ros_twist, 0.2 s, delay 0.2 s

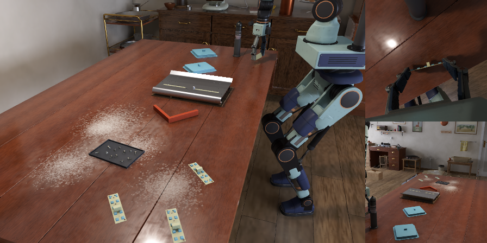R 236 -308 37, 1 0 -100, -61 -79 0, 100. Base. Camera 632 1401 554, 2 -87 -49, -100 -2 0

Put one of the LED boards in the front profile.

twist: {linear: {x: 0.132, y: 0.161, z: 0.008}, angular: {x: -0.02, y: 0.00, z: -0.35}}
gripper: {position: 0.095}
cmd_vel: {linear: {x: 0.000, y: 0.000}, angular: {z: 0.00}}
